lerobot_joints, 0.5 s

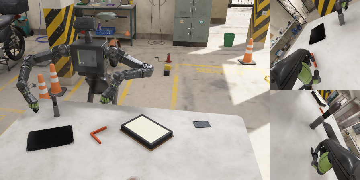R joints 35 72 -55 94 107 -46 -71, 439 -350 30, 16 -4 -99, 35 94 2, 0, tips 18 40 105, 20 54 107, 7 45 63, -10 43 56, -21 41 51. L joints 36 69 -37 119 76 -62 0, 433 260 152, 0 0 -100, -77 64 0, 17, tips 17 -24 107, 17 -69 107, 6 -44 74, -10 -40 66, -21 -39 60. Torso joints 398. Base. Camera 2014 785 1147, -86 -17 -47, -19 98 -1
{"right_j1.pos": 35.5, "right_j2.pos": 72.5, "right_j3.pos": -55.0, "right_j4.pos": 93.6, "right_j5.pos": 107.4, "right_j6.pos": -46.2, "right_j7.pos": -71.5, "right_grip.pos": 0, "right_thumb_x.pos": 17.9, "right_thumb_y.pos": 40.5, "right_thumb_z.pos": 104.8, "right_index_x.pos": 19.6, "right_index_y.pos": 53.8, "right_index_z.pos": 106.8, "right_middle_x.pos": 6.6, "right_middle_y.pos": 45.2, "right_middle_z.pos": 62.6, "right_ring_x.pos": -10.2, "right_ring_y.pos": 42.9, "right_ring_z.pos": 56.2, "right_little_x.pos": -21.4, "right_little_y.pos": 41.5, "right_little_z.pos": 50.9, "left_j1.pos": 36.5, "left_j2.pos": 68.9, "left_j3.pos": -36.7, "left_j4.pos": 118.7, "left_j5.pos": 75.6, "left_j6.pos": -62.3, "left_j7.pos": 0.2, "left_grip.pos": 18, "left_thumb_x.pos": 17.0, "left_thumb_y.pos": -24.1, "left_thumb_z.pos": 106.7, "left_index_x.pos": 17.0, "left_index_y.pos": -69.2, "left_index_z.pos": 107.5, "left_middle_x.pos": 6.1, "left_middle_y.pos": -43.8, "left_middle_z.pos": 74.1, "left_ring_x.pos": -9.7, "left_ring_y.pos": -40.3, "left_ring_z.pos": 65.6, "left_little_x.pos": -21.5, "left_little_y.pos": -38.9, "left_little_z.pos": 59.6, "t1.pos": 398.1, "forward.pos": 0.0, "left.pos": 0.0, "turn_left.pos": 0.0}

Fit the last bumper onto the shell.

{"right_j1.pos": 32.9, "right_j2.pos": 69.6, "right_j3.pos": -53.9, "right_j4.pos": 81.9, "right_j5.pos": 123.5, "right_j6.pos": -48.4, "right_j7.pos": -37.2, "right_grip.pos": 1, "right_thumb_x.pos": 18.6, "right_thumb_y.pos": 43.9, "right_thumb_z.pos": 103.6, "right_index_x.pos": 20.0, "right_index_y.pos": 50.0, "right_index_z.pos": 104.6, "right_middle_x.pos": 6.6, "right_middle_y.pos": 44.4, "right_middle_z.pos": 63.2, "right_ring_x.pos": -10.6, "right_ring_y.pos": 42.5, "right_ring_z.pos": 55.7, "right_little_x.pos": -20.8, "right_little_y.pos": 40.9, "right_little_z.pos": 51.5, "left_j1.pos": 36.3, "left_j2.pos": 68.9, "left_j3.pos": -36.7, "left_j4.pos": 118.8, "left_j5.pos": 75.5, "left_j6.pos": -62.0, "left_j7.pos": 0.2, "left_grip.pos": 18, "left_thumb_x.pos": 16.9, "left_thumb_y.pos": -24.4, "left_thumb_z.pos": 106.9, "left_index_x.pos": 16.9, "left_index_y.pos": -68.5, "left_index_z.pos": 107.5, "left_middle_x.pos": 6.1, "left_middle_y.pos": -43.6, "left_middle_z.pos": 73.7, "left_ring_x.pos": -9.7, "left_ring_y.pos": -41.0, "left_ring_z.pos": 64.9, "left_little_x.pos": -21.5, "left_little_y.pos": -39.1, "left_little_z.pos": 59.0, "t1.pos": 399.2, "forward.pos": 0.1, "left.pos": 0.2, "turn_left.pos": 0.0}
